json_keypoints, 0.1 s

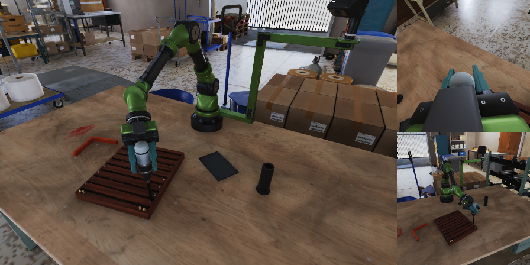R 577 123 200, 57 58 -58, 71 -71 -1, 41. Camera 871 459 586, -72 -42 -54, -51 86 1
{"arm": {"points": [508.3, 53.8, 270.1, 555.2, 144.6, 200.1, 598.6, 101.1, 199.7]}}

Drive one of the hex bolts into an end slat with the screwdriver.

{"arm": {"points": [509.6, 54.1, 270.2, 560.0, 141.3, 200.0, 596.4, 104.8, 199.7]}}
